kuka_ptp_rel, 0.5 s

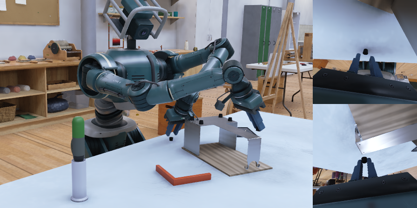R joints 83 13 -53 48 -103 83 -31, 668 -65 160, 26 46 -85, -87 48 0, 15. L joints 112 3 -122 105 -41 71 -124, 254 13 38, -50 18 -85, -34 -94 0, 28. Torso joints 256. Base. Camera 1180 -1194 465, -63 75 -20, 76 65 2

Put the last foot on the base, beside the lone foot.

R: PTP_REL {A1 -2.04, A2 0.85, A3 -0.41, A4 1.76, A5 -0.30, A6 -1.37, A7 0.21}
R: GRIP(11.5)
L: PTP_REL {A1 -1.93, A2 -0.57, A3 -1.19, A4 -0.67, A5 -1.57, A6 -1.25, A7 -0.09}
